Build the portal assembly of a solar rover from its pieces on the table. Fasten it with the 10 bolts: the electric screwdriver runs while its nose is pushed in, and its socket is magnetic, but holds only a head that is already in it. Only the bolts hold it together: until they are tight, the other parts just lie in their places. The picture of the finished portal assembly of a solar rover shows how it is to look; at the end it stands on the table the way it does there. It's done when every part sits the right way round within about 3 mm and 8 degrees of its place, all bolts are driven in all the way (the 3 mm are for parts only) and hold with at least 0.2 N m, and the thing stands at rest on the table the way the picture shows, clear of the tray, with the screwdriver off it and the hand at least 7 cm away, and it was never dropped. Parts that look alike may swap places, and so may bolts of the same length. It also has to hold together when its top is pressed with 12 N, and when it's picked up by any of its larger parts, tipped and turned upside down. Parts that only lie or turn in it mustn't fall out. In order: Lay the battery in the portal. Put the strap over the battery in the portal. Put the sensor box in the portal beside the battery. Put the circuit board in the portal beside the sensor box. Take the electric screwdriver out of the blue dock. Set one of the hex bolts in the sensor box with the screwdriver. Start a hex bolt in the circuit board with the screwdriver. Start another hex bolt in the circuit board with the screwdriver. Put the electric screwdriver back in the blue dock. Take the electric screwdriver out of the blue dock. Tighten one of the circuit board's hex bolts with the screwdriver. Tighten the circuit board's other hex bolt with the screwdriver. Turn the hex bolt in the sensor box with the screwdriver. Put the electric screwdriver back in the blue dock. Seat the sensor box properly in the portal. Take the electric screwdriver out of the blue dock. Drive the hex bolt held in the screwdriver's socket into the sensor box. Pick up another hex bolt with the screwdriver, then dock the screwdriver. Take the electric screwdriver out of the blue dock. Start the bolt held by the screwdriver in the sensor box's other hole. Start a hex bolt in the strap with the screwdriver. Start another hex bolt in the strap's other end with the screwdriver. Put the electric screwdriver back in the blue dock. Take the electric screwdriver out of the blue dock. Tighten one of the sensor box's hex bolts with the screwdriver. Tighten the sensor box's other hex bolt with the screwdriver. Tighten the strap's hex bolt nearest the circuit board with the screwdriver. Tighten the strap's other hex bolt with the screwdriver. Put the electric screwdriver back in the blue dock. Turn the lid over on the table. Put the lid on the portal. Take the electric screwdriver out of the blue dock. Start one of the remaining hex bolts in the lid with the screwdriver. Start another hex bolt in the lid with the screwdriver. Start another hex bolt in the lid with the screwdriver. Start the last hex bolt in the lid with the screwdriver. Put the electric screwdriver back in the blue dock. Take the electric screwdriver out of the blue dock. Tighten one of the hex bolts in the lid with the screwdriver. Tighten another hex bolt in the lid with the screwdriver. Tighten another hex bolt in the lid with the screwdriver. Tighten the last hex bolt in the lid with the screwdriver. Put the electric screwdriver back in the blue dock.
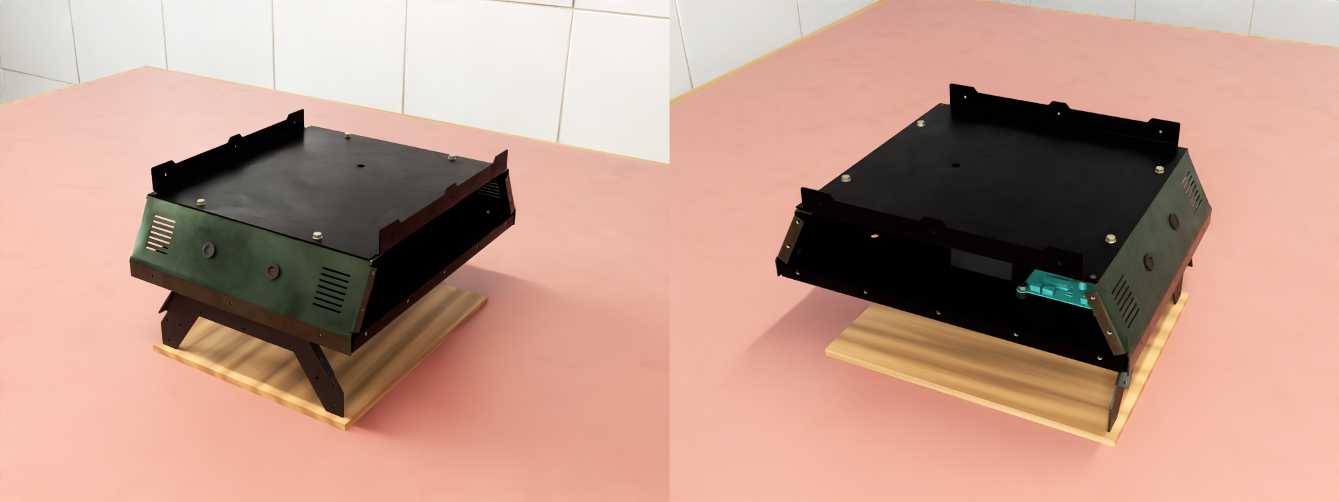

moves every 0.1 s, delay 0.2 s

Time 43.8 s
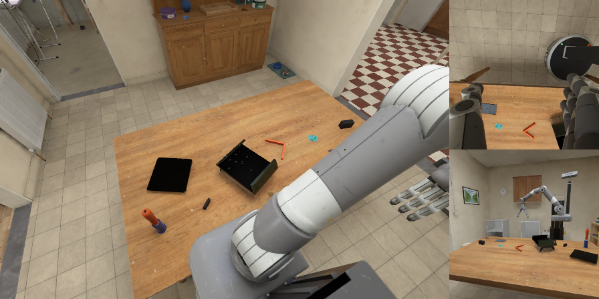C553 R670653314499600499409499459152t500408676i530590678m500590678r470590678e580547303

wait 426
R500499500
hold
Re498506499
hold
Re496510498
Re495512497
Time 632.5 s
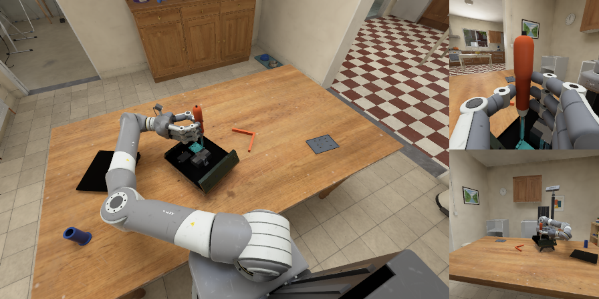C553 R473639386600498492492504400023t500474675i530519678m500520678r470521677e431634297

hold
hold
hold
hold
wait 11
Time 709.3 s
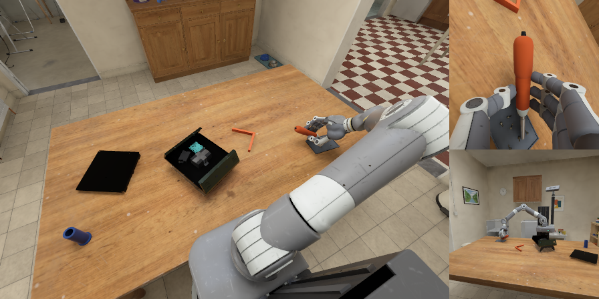C553 R614675411455575548522457588023t500474675i530519678m500520678r470521678e596568312

R494493495500499501500
R495494493500496500500
R497497490500492500500
R497498486500490501500
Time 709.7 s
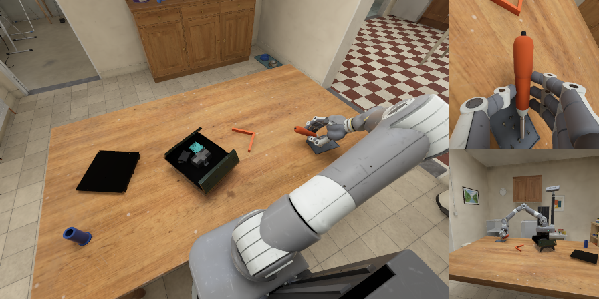C553 R612674410454575548522458588023t500474675i530519678m500520678r470521678e595566311

R497498484500489501500
R497497485500489500500
R497498488500490500500
R498499491500493500500
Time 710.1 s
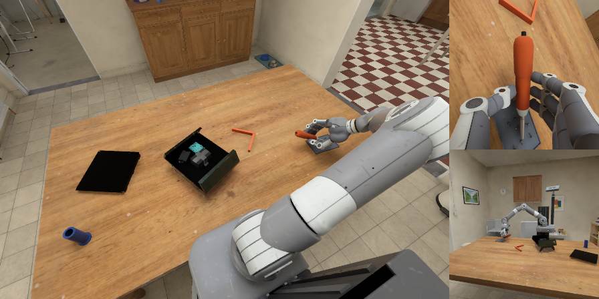C553 R611673404448575541509457590023t500474675i530519678m500520678r470521678e596567310

R500500494500496500500
hold
R500499500499499501500
hold
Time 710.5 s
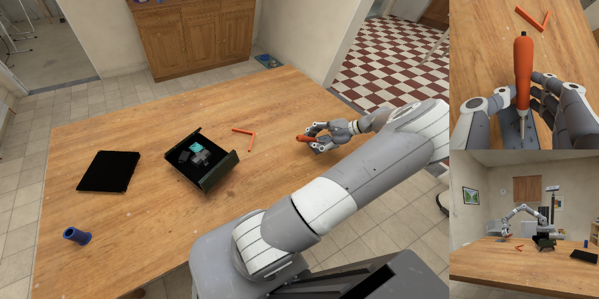C553 R610673399444575535499457590023t500474675i530519678m500520678r470521678e597567309

R500499500500500500500
hold
hold
hold
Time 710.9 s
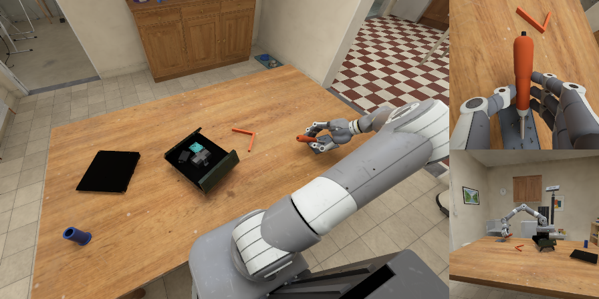C553 R610673399443575534498458591023t500474675i530519678m500520678r470521678e597568310

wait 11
Rr500487495
hold
hold
hold
hold
hold
hold
Rm500487496
hold
hold
hold
hold
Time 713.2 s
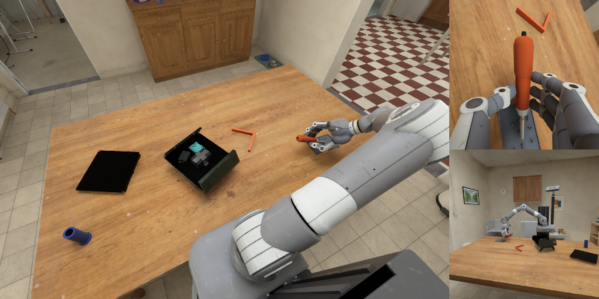C553 R610673399443575534498458591023t500474675i530520678m500520678r470521678e597568310

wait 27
Rr500488496
hold
Rm500487495
R501499499502501501500
R503500499504502502500
R505500497507504503500e511503483
R505500497511506504500
R506499496512506505500e512505478
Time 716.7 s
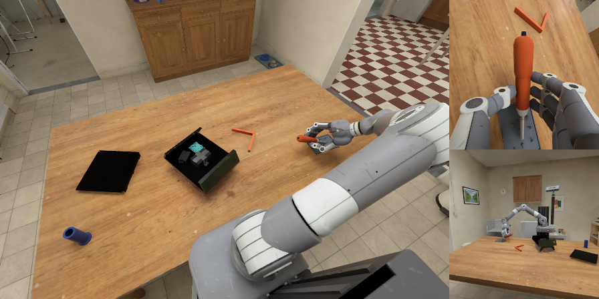C553 R611673399443572539501454589023t500474675i530519678m500520678r470521678e598568308

R505499497512506505500e508505485
R505501499509505504500
R504503499506503503500e505506496
R505503501
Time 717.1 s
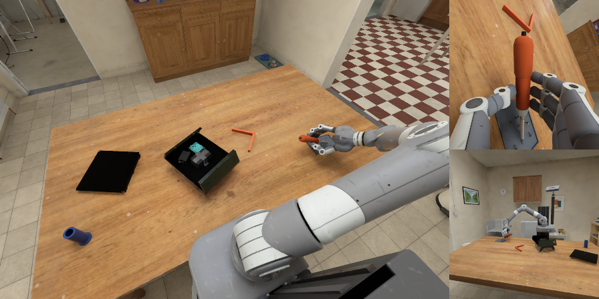C553 R613673398443560555512440579023t500474675i530519678m500520678r470521678e603570299

R506504503e501505507
R508503503
R508501502
R508499503i500489496
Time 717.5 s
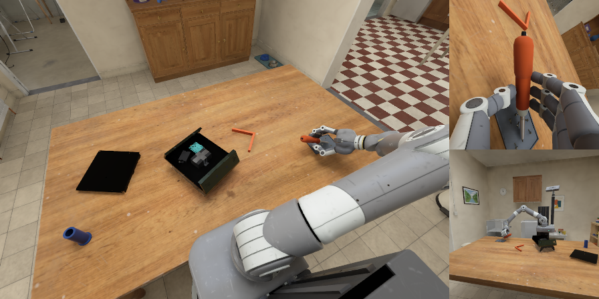C553 R616675399442557558515437576023t500474675i530519678m500520678r470521678e605573300

R508499503
R508499503
R508500502
R508500503501501500500
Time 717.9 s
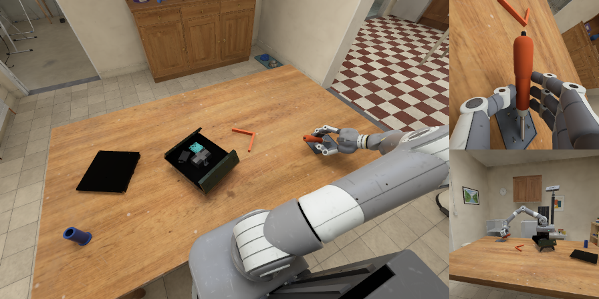C553 R619675401442557558515437576023t500474675i530519678m500520678r470521678e606576301

R508500503
R506500502
R504501502
R503501501
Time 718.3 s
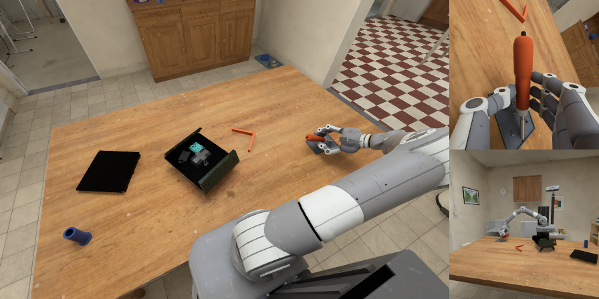C553 R623676402443557559515436576023t500474675i530519678m500520678r470521678e607578302

Ri500488496
hold
R502500500
R500498499
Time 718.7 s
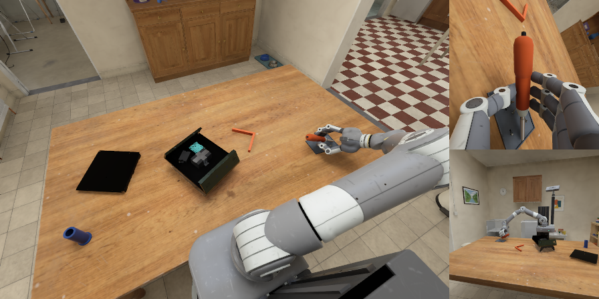C553 R623676403443557559515436576023t500474675i530520678m500520678r470521677e607579303

R497496498
R494494498
R491492500
R491493504
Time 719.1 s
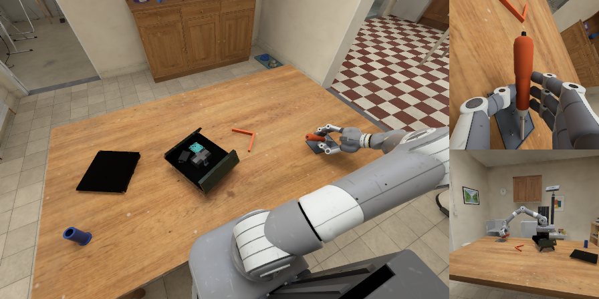C553 R622675402443557559515436576023t500474675i530519678m500520678r470521678e606578302

R494496508
R496498507
hold
hold
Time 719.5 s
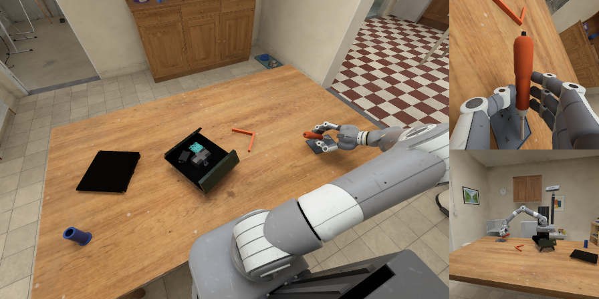C553 R619673404443557559515436576023t500474675i530520678m500520678r470521678e605576303

hold
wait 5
R500499500
hold
hold
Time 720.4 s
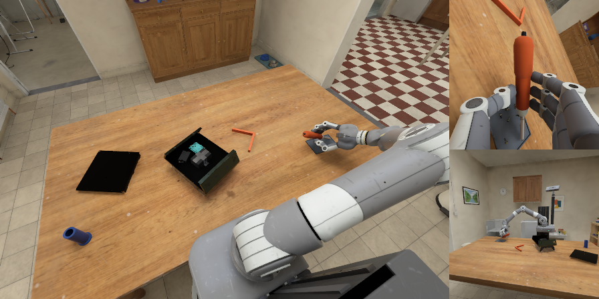C553 R619673405443557559515436576023t500474675i530519678m500520678r470521678e605576303

hold
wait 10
Ri500488495
hold
hold
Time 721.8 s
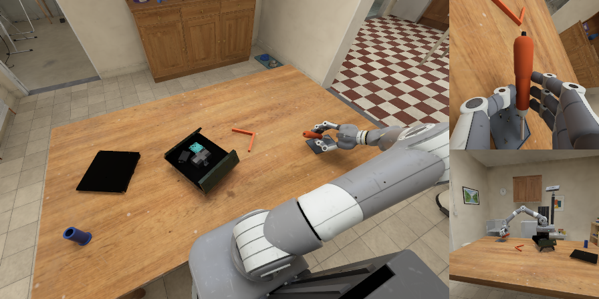C553 R619673405443557559515436576023t500474675i530519678m500520678r470521678e605576303

hold
hold
hold
hold
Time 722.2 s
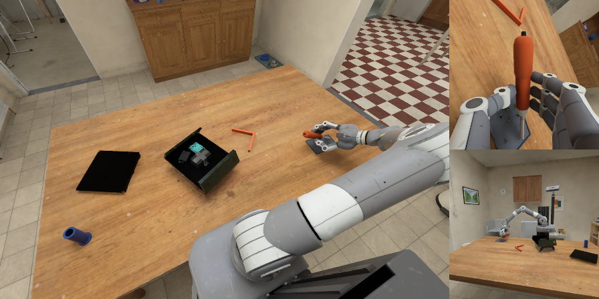C553 R619673405443557559515436576023t500474675i530519678m500520678r470521678e605576303

hold
hold
hold
hold
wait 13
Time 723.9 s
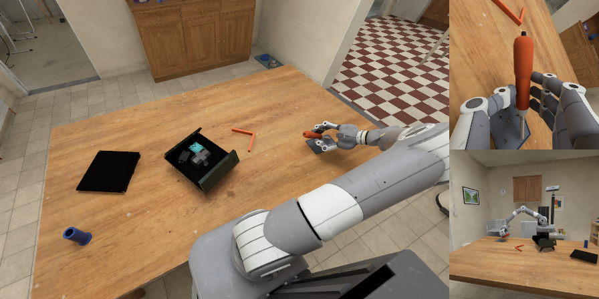C553 R619673405443557559515436576023t500474675i530519678m500520678r470521678e605576303

hold
hold
hold
hold
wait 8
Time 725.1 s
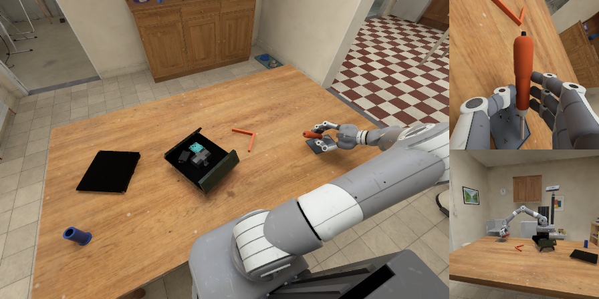C553 R619673405443557559515436576023t500474675i530519678m500520678r470521678e605576303

hold
hold
hold
hold
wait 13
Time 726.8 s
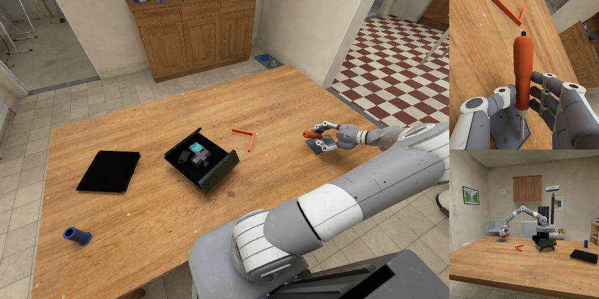C553 R619673405443557559515436576023t500474675i530519678m500520678r470521678e605576303

hold
hold
hold
hold
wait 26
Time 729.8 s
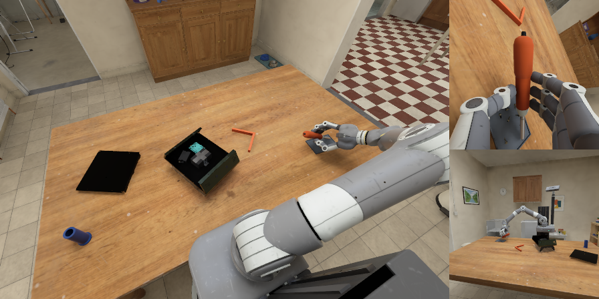C553 R619673405443557559515436576023t500474675i530519678m500520678r470521678e605576303

hold
hold
hold
hold
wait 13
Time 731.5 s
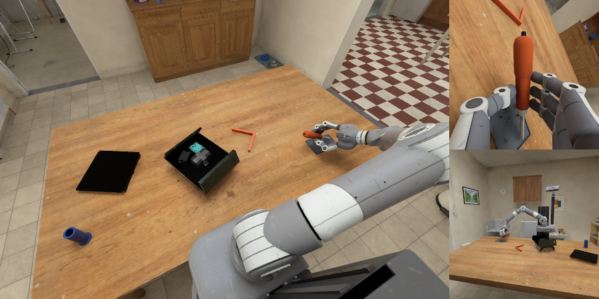C553 R619673405443557559515436576023t500474675i530519678m500520678r470521678e605576303

hold
hold
hold
hold
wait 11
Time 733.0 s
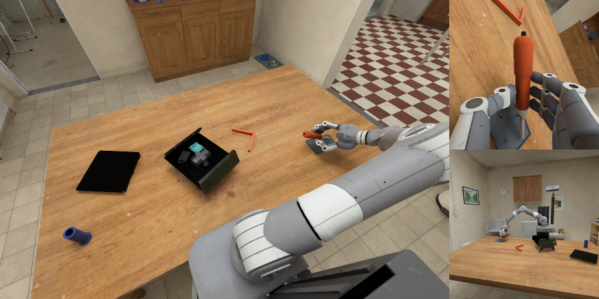C553 R619673405443557559515436576023t500474675i530519678m500520678r470521678e605576303

hold
hold
hold
hold
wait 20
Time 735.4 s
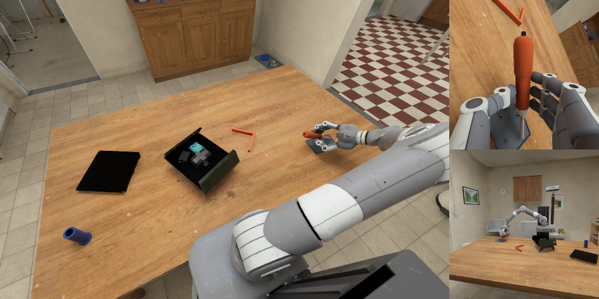C553 R619673405443557559515436576023t500474675i530519678m500520678r470521678e605576303

hold
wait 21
R500494500
R500485500
R495479500499499501500
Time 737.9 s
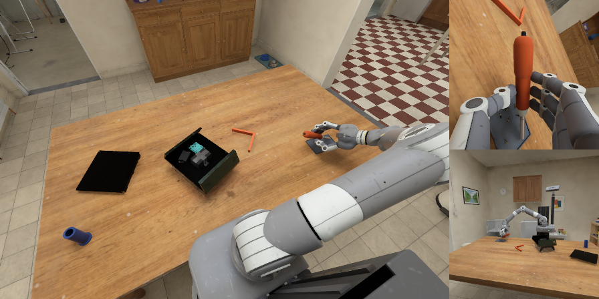C553 R619673405443557559515436576023t500474675i530519678m500520678r470521678e605576303

R489478501499497502500
R475484503498493504500
R460491506497490505500
R452494507496488506500
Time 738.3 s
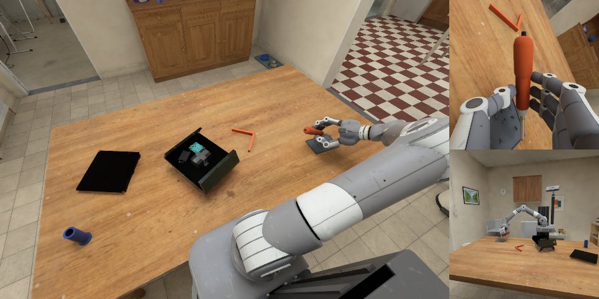C553 R617665405441556558515437576023t500474675i530519678m500520678r470521678e603571303

R451493506496488506500
R452492505496488507500
R451492504496488507500
R451492502495488507500
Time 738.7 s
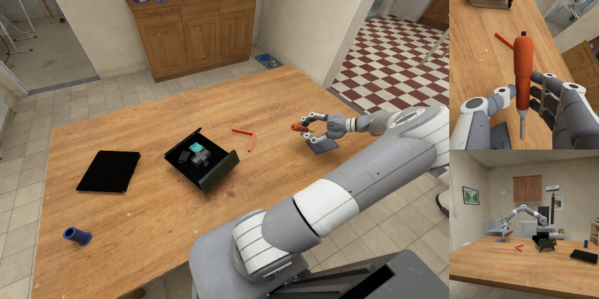C553 R597662407428554544506442582023t500474675i530519678m500520678r470521678e599570309

R451490499494488507500
R451489499494488507500
R452490499494488507500
R454491497494488507500
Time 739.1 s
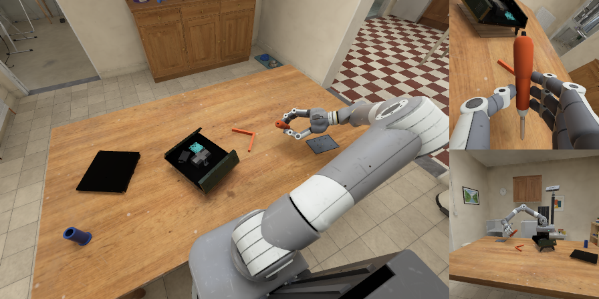C553 R574658408416548525497449586023t500474675i530519678m500520678r470521678e595570316

R454490495493488506500
R453488493493488506500
R453487493493488507500
R453486491492488507500
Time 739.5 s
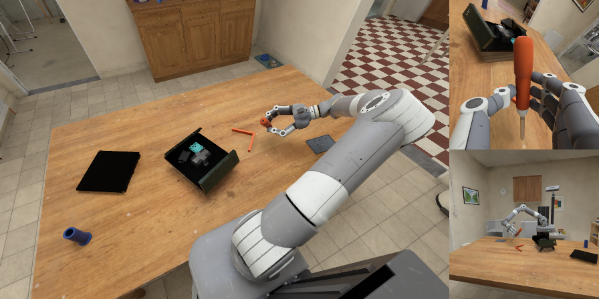C553 R553654406409541505485457589023t500474675i530519678m500520678r470521678e590571324

R453485490491488506500
R454483488491488505500
R457481487491489505500
R460481486490489505500
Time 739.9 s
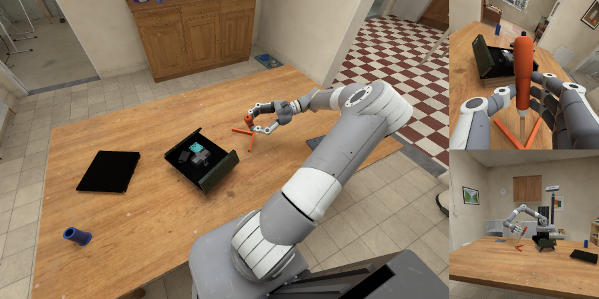C553 R531648402407532484472466590023t500474675i530519678m500520678r470521678e585571331

R459480485490489505500
R457481485489490504500
R457482485489490504500
R457482485489490504500
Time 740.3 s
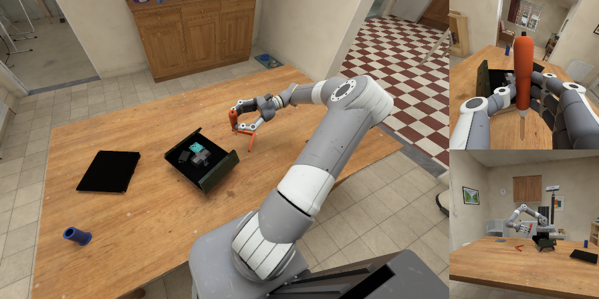C553 R512640395409521464459477588023t500474675i530519678m500520678r470521678e579571337

R456482486488490503500
R455480485488491502500
R456479485489492501500
R461483486490493501500
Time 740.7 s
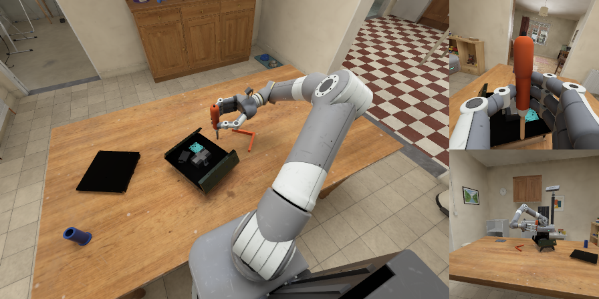C553 R493631388415509447447490584023t500474675i530519678m500520678r470521678e570572343

R467491489491494501500
R477502493493496501500e484506511
R487512495496498500500
R494520497499499500500i500488496
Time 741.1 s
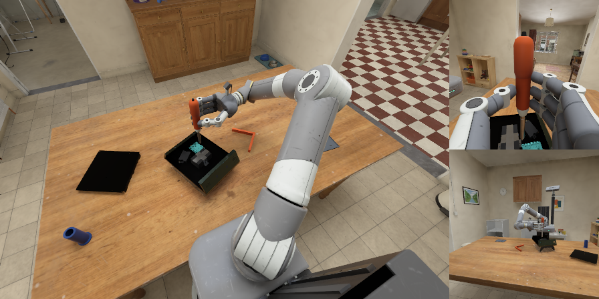C553 R475625382422499437437502578023t500474675i530519678m500520678r470521678e561571348

R499526500
R500524501
R500517501500500500500
R500509500
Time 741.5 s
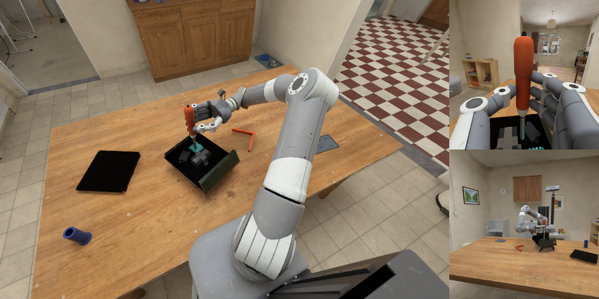C553 R472633380424497435435504576023t500474675i530520678m500520678r470521678e559577353

R500504500
hold
hold
hold
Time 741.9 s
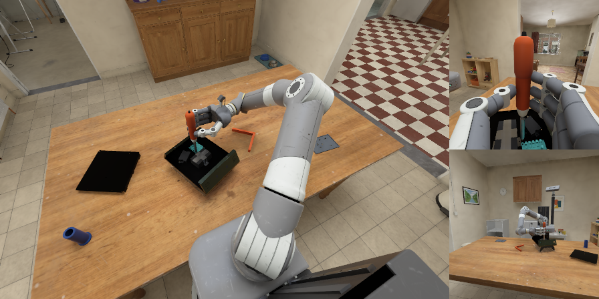C553 R472638381424496435435504576023t500474675i530520678m500520678r470521678e559580355

hold
hold
hold
hold
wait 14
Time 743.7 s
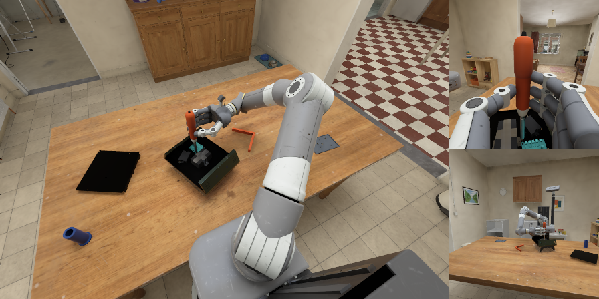C553 R472638381424497435435504576023t500474675i530520678m500520678r470521678e559580355

hold
hold
hold
hold
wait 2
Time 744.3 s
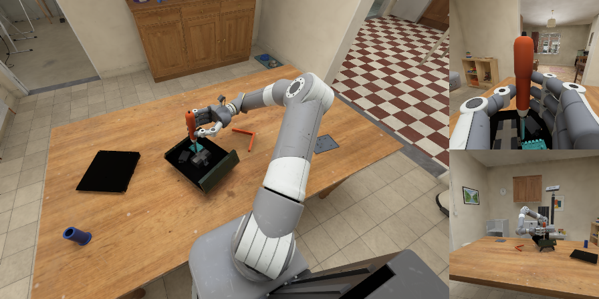C553 R472638381424497435435504576023t500474675i530520678m500520678r470521678e559580355

hold
hold
hold
hold
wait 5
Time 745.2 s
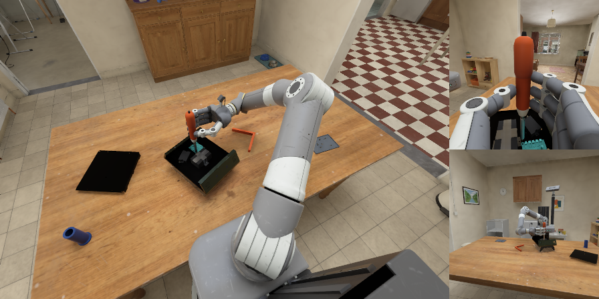C553 R472638381424497435435504576023t500474675i530520678m500520678r470521678e559580355

hold
hold
hold
hold
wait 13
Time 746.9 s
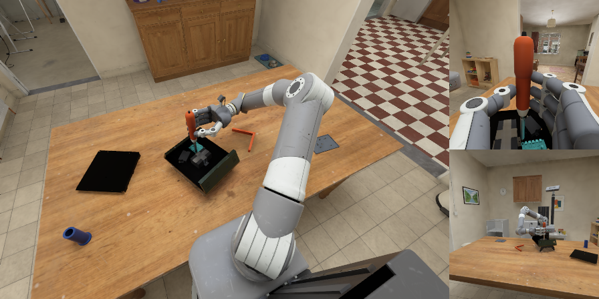C553 R472638381424497435435504576023t500474675i530520678m500520678r470521678e559580355

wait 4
R501501502
R502502503
R503502502
R502501501
R501500501
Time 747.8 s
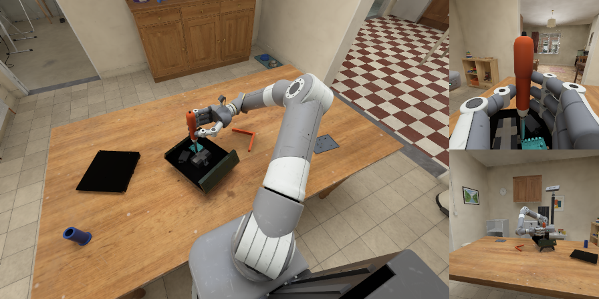C553 R472639381424497435435504576023t500474675i530520678m500520678r470521678e559581355

hold
hold
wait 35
R499501499
R498503499
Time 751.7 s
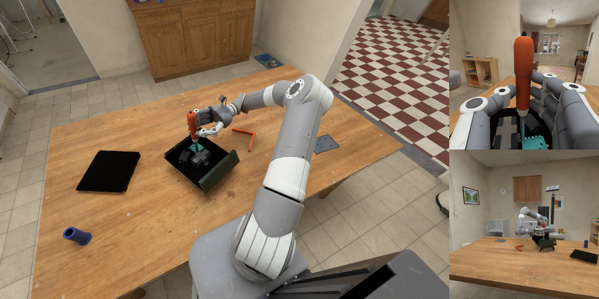C553 R473639382424497435435504576023t500474675i530520678m500520678r470521678e559582355

hold
hold
hold
R500500500
